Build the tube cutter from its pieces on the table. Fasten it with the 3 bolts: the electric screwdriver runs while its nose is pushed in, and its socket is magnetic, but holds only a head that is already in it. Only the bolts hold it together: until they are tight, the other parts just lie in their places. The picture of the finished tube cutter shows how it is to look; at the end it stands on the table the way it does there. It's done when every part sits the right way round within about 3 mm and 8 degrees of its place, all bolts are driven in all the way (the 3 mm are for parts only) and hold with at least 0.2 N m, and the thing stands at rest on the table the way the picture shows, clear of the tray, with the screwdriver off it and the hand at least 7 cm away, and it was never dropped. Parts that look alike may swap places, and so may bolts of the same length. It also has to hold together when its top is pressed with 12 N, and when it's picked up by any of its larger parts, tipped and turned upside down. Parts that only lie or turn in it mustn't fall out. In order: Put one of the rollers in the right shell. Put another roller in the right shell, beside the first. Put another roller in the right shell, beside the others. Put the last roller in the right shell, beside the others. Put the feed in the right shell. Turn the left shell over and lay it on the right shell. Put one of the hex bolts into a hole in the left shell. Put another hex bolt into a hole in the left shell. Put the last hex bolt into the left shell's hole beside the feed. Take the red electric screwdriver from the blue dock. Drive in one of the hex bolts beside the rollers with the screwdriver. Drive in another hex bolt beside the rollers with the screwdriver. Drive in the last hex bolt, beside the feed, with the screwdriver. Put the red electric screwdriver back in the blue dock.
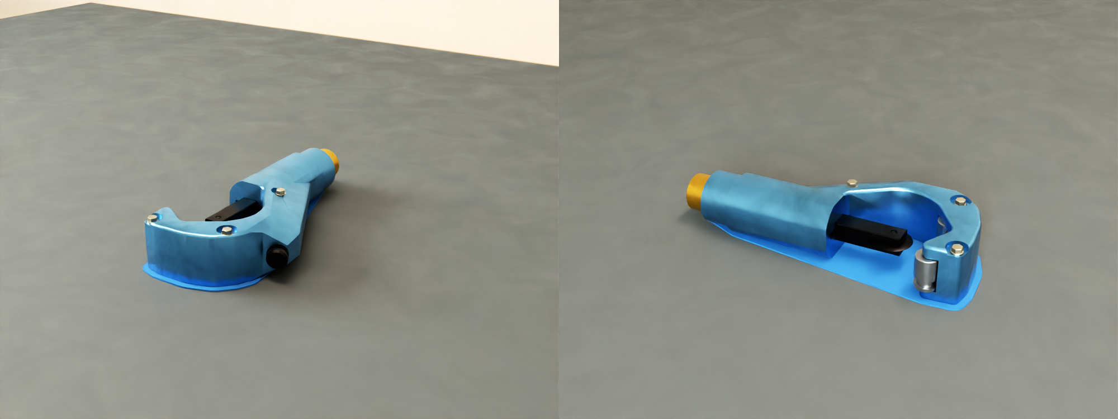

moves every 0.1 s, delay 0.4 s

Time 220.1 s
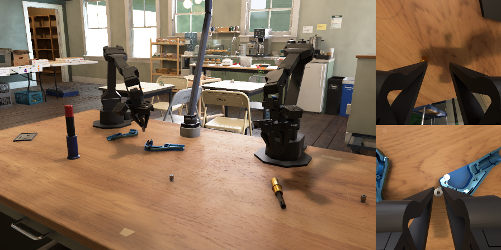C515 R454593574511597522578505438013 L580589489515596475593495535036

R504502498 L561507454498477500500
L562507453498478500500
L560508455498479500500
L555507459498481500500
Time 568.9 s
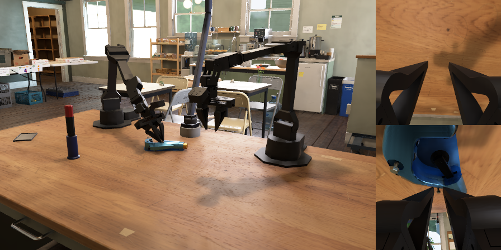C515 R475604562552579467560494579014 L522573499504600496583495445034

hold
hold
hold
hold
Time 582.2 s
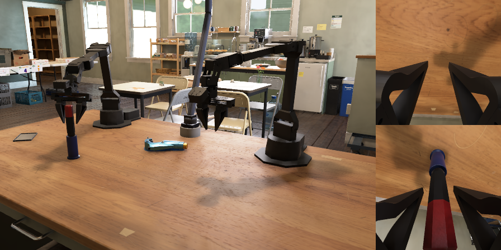C515 R389579540495594466599502489049 L522573499504600496583495445034

R498498499499501500460
R498498500499501500460
R499498500499500500465
hold
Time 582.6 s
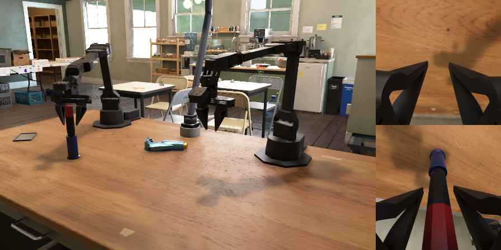C515 R389580539495594466599502489049 L522573499504600496583495445034

hold
hold
hold
hold
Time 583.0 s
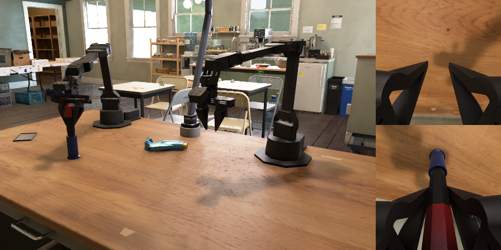C515 R389580539495594466599501488027 L522573499504600496583495445034

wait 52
R498491499498500500500
R498477496495500501500
R498466496493500501500
R499461496492500501500
R499455497
R500450497492500500500
R501444498
R501438499
R502434499
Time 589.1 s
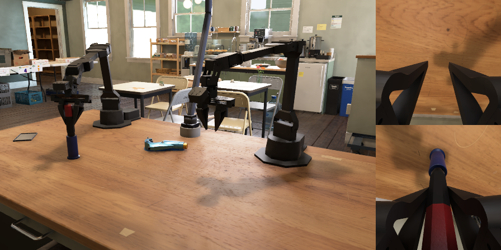C515 R389580539495594466599502489027 L522573499504600496583495445034

R502431500493500500500
R504428501493499500500
R508424504493498500500
R517429509492496500500
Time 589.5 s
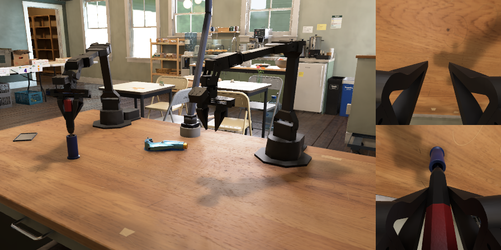C515 R389574539495594466599501488027 L522573499504600496583495445034

R531443514493492500500
R546458518493488500500
R559470521493485500500
R566479525494483499500
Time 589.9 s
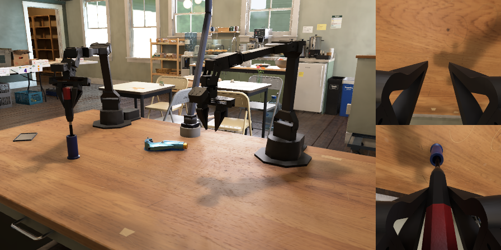C515 R389562539495594466599501488027 L522573499504600496583495445034

R569484526494482499500
R569485527494482499500
R568485528493482499500
R568484528493482498500
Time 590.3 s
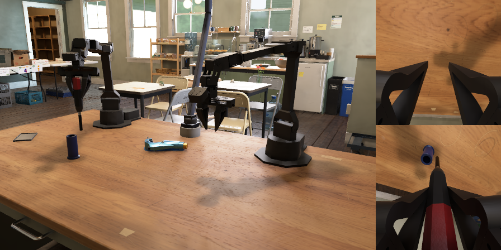C515 R400555542498594465600501498027 L522573499504600496583495445034

R568484527493481498500
R569489526495482498500
R570499524497482499500
R567505521498483499500
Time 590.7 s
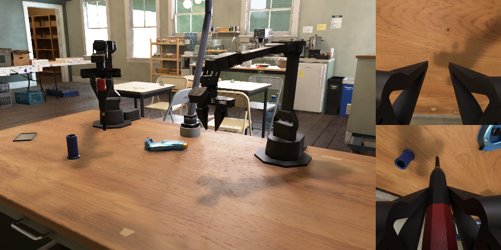C515 R421557549505594466599501517027 L522573499504600496583495445034

R558508517499485499500
R545512511499489500500
R530513507499493499500
R518512503498496499500
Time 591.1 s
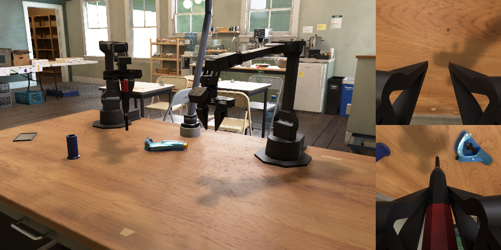C515 R442559557511593466594501535027 L522573499504600496583495445034

R508511501
R504509500
R501505500
hold
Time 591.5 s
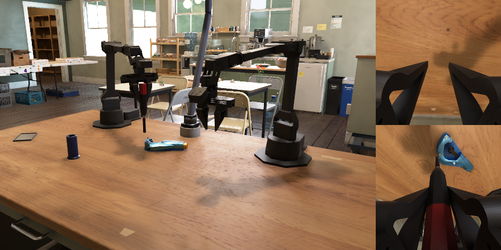C515 R456563561515594468588501547027 L522573499504600496583495445034

hold
hold
hold
hold
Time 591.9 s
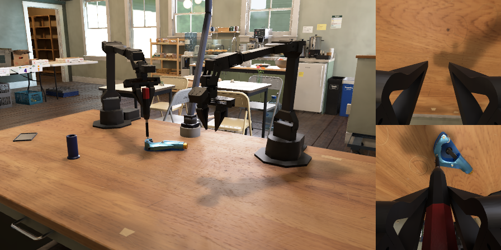C515 R459568562516593468587501549027 L522573499504600496583495445034

hold
hold
hold
hold
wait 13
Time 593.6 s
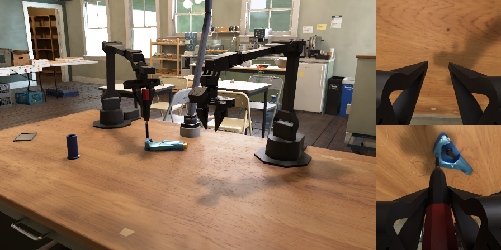C515 R459569562516594469587501549027 L522573499504600496583495445034

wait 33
R501493499
R500495499
R499497498
R499499498498500500500
R498500498
R499500498
R500500498
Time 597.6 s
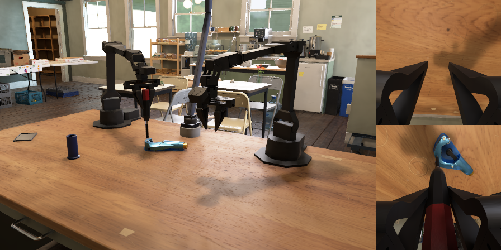C515 R459569562516594469587501549027 L522573499504600496583495445034

R500500498
R500499499
R500499499
R500499499
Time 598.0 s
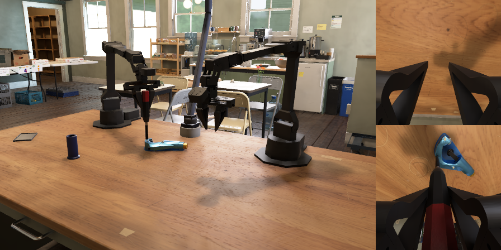C515 R458571562516594468587502549027 L522573499504600496583495445034

R500499499499500499500
R500501500
R500501499
R499501499500500500500
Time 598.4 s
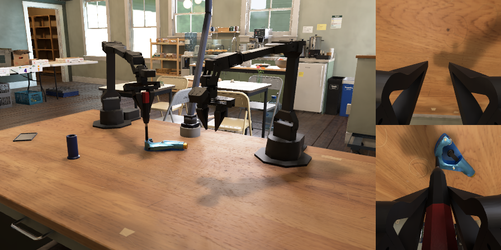C515 R458572562516594468587502549027 L522573499504600496583495445034

R499502500
R499503500
hold
hold
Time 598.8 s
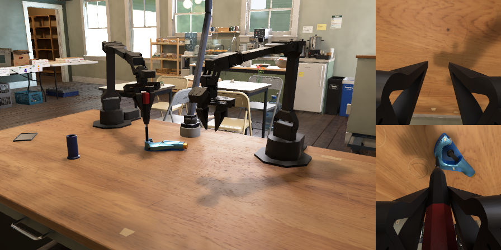C515 R458573562516594468587502549027 L522573499504600496583495445034

R499503500
hold
R499503500
hold
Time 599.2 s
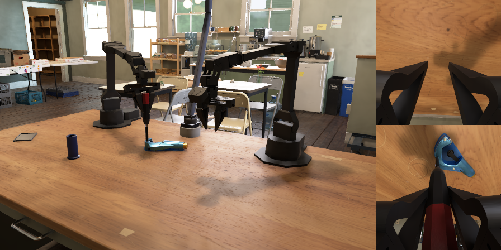C515 R458573562516594469587502549027 L522573499504600496583495445034

hold
R499503499
hold
hold
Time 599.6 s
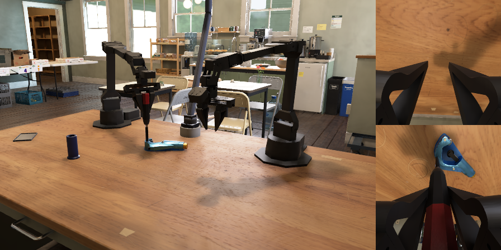C515 R458573562516594469587502549027 L522573499504600496583495445034

R498504499
hold
hold
hold
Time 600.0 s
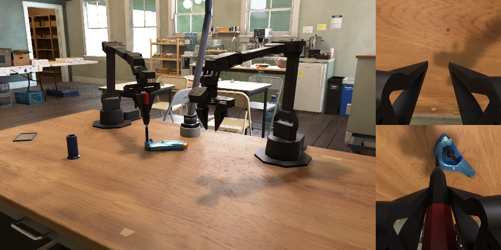C515 R458573562516594469587502549027 L522573499504600496583495445034

hold
hold
hold
hold
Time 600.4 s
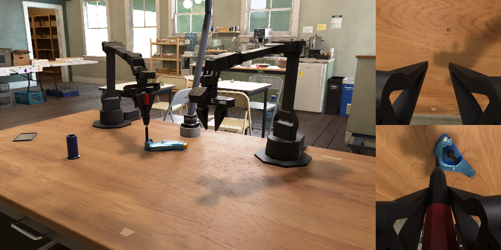C515 R458573562516594469587502549027 L522573499504600496583495445034

hold
hold
hold
hold
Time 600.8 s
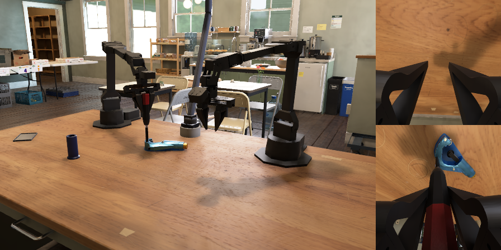C515 R458573562516594469587501549027 L522573499504600496583495445034

hold
hold
hold
hold
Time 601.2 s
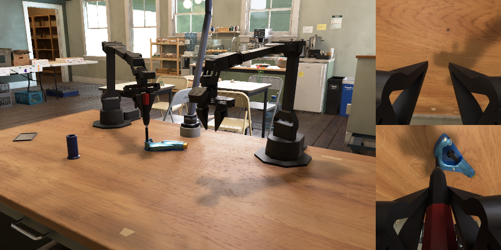C515 R458573562516594469587501549027 L522573499504600496583495445034

hold
R499503499
R499504499
R499505500
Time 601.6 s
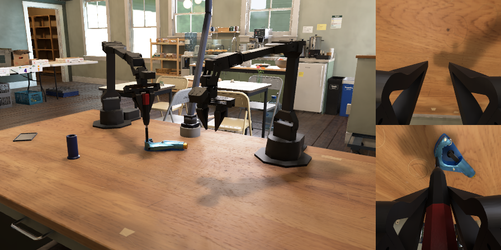C515 R458573562516594469587501549027 L522573499504600496583495445034

hold
hold
hold
hold
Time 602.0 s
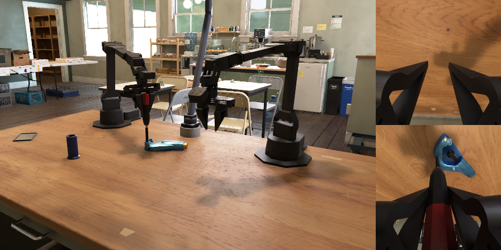C515 R458574562516594469587501549027 L522573499504600496583495445034

hold
hold
hold
hold
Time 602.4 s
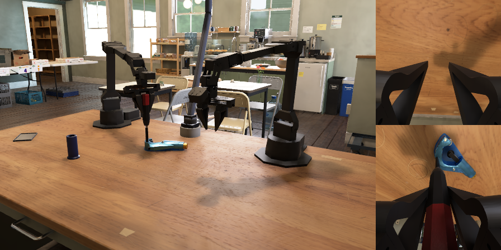C515 R458574562516594468587501549027 L522573499504600496583495445034

R499504500
hold
hold
hold
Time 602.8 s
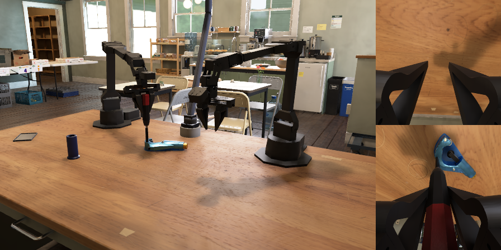C515 R458574562516594468587501549027 L522573499504600496583495445034

hold
hold
hold
R499504500
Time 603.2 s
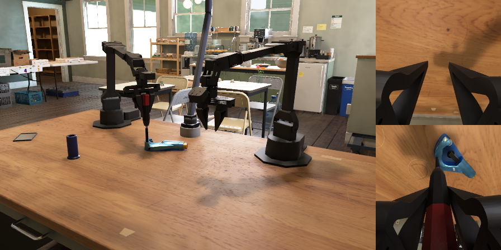C515 R458574562516594468587501549027 L522573499504600496583495445034

hold
hold
hold
hold
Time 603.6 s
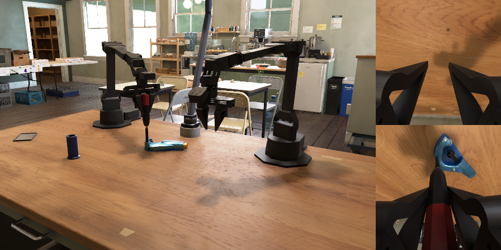C515 R458574562516594468587501549027 L522573499504600496583495445034

R499504500
R499504500501500501500
hold
hold
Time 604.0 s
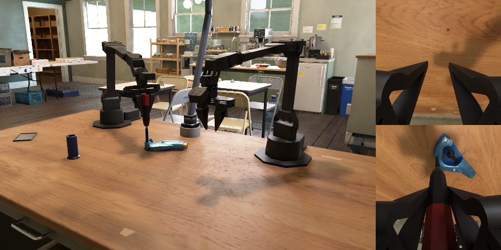C515 R458575562516594468587501549027 L522573499504600496583495445034

hold
hold
hold
hold
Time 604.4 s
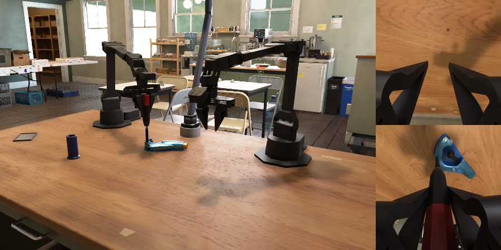C515 R458575562516593468587502549027 L522573499504600496583495445034

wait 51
R500499499500500500500
R500494498499500499500
R501485498497500498500
R501477498496500497500
R501473498495500497500
R501471498
R501471498494500496500
R501468498
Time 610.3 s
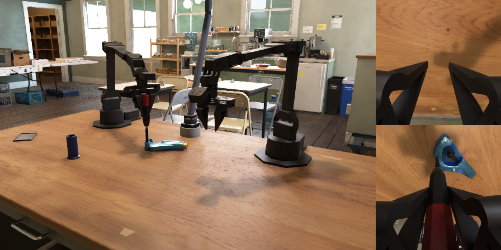C515 R458575562516594468587502549027 L522573499504600496583495445034

R501465498
R502460499
R501457502493500496500
R501455506
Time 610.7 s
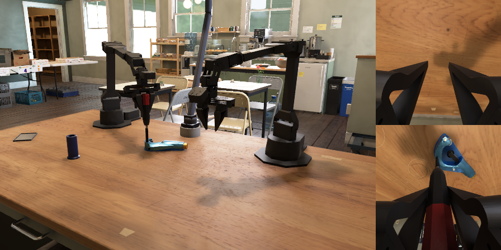C515 R458574562516594469587501549027 L522573499504600496583495445034

R500459515494500497500
R499464524495500498500
R498471529
R498477531496500497500
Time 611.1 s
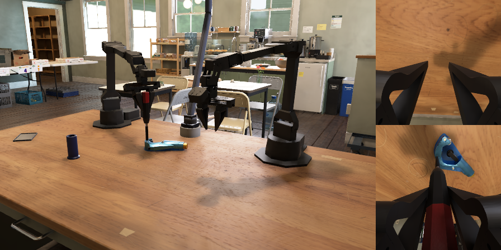C515 R458571562516594469587501549027 L522573499504600496583495445034

R498481526
R499483518
R499486510496500498500
R500488505
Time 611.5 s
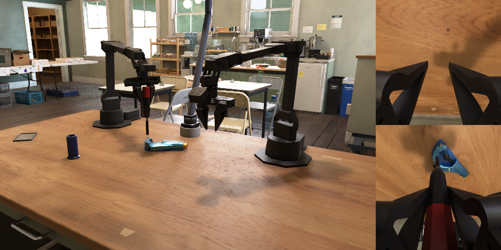C515 R458567567516593468587502549027 L522573499504600496583495445034

R500487502
hold
hold
hold
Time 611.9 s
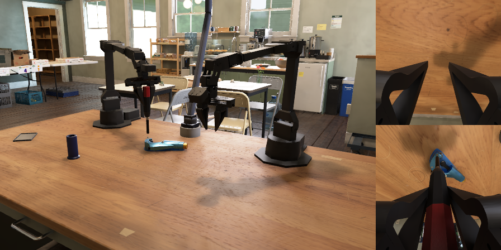C515 R458568573516594469587501549027 L522573499504600496583495445034

hold
hold
hold
hold
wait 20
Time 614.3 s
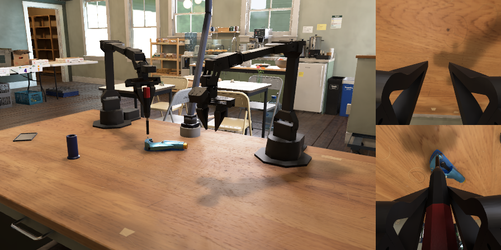C515 R458569574516594469587502549027 L522573499504600496583495445034

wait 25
R501484500
R501488500497500498500
R501495500498500499500
R500499499
R499501499499500499500
R499502499
R500502499
R500502498
hold
R500500499
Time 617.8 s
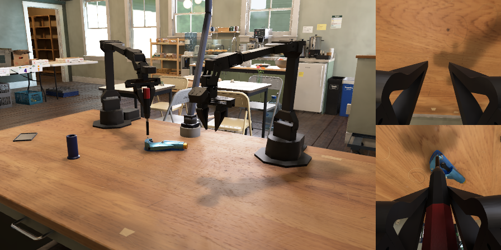C515 R457570574516594469587502549027 L522573499504600496583495445034

R500500499
R500500499
R500500499
R500501499499500500500
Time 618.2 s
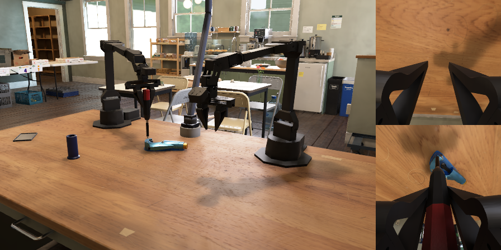C515 R457571574516594469587502549027 L522573499504600496583495445034

R500501499
R500501499500500500500
R500502499
R500503499
